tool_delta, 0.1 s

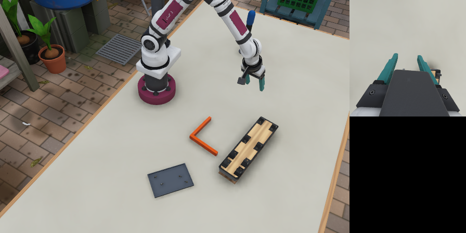R 331 875 879, 29 93 23, 74 -7 -66, 55. Camera 1764, 0 78 63, 100 -1 0

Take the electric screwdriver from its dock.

R537464504499505500500
